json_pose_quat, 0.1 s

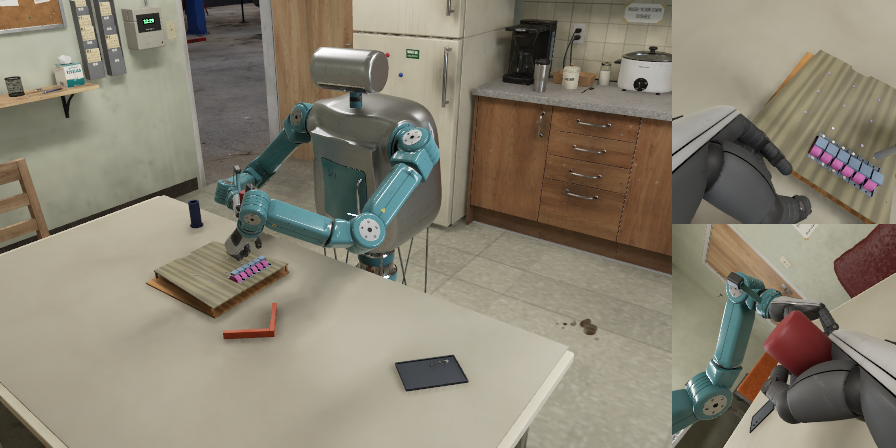R 388 -58 228, -50 87 -1, 87 49 -6, 0, tips 35 65 102, 20 39 66, 5 39 65. L 511 33 178, -66 -33 -68, -74 44 51, 14, tips 15 -26 124, 15 -68 125, 7 -44 74. Base. Camera 1229 1230 899, -59 -69 -43, -75 66 -3
{"right": {"position": [0.388, -0.058, 0.228], "rotation": [0.618, -0.374, -0.604, -0.336], "gripper": 0.000, "thumb": [0.035, 0.065, 0.102], "index": [0.020, 0.039, 0.066], "middle": [0.005, 0.039, 0.065]}, "left": {"position": [0.511, 0.033, 0.178], "rotation": [0.398, 0.527, -0.749, -0.058], "gripper": 0.014, "thumb": [0.015, -0.026, 0.124], "index": [0.015, -0.068, 0.125], "middle": [0.007, -0.044, 0.074]}, "base": [0.000, 0.000, 0.000]}

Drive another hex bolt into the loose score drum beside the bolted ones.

{"right": {"position": [0.388, -0.055, 0.228], "rotation": [0.616, -0.375, -0.607, -0.334], "thumb": [0.034, 0.066, 0.102], "index": [0.022, 0.048, 0.058], "middle": [0.006, 0.047, 0.058]}, "left": {"position": [0.510, 0.035, 0.178], "rotation": [0.399, 0.527, -0.749, -0.056], "thumb": [0.015, -0.027, 0.124], "middle": [0.006, -0.044, 0.074]}, "base": [0.000, -0.008, -0.010]}
